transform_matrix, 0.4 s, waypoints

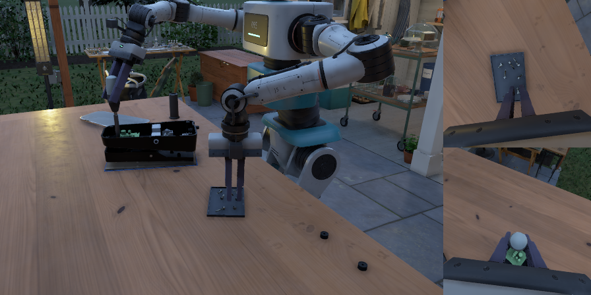R 633 57 994, 45 21 -87, 42 -91 0, 37. L 358 407 797, 0 0 -100, -96 29 0, 14. Base. Camera 646 1205 1282, -28 -88 -38, -95 30 0
right matrix: 0.788 0.423 0.447 0.633 0.366 -0.906 0.211 0.057 0.494 -0.002 -0.869 0.994; gripper: 0.037
left matrix: -0.287 -0.958 0.005 0.358 -0.958 0.287 0.002 0.407 -0.003 -0.004 -1.000 0.797; gripper: 0.014
base: 0.000 0.000 0.000

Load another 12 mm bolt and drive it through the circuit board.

right matrix: 0.789 0.422 0.446 0.632 0.366 -0.907 0.209 0.056 0.492 -0.001 -0.870 0.986; gripper: 0.027
left matrix: -0.288 -0.958 0.004 0.358 -0.958 0.288 0.002 0.408 -0.003 -0.004 -1.000 0.781
